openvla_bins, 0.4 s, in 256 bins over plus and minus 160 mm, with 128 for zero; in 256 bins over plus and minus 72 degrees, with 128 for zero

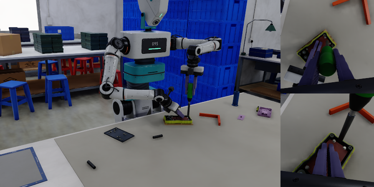R 264 142 1547, 60 51 61, 56 27 -78, 4. L 307 -4 1491, -2 95 30, 90 15 -40, 32. Base. Camera 1401, 3 -95 -31

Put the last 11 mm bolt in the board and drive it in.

128 128 128 128 128 128 14 99 116 153 128 128 128 0 128 128 128
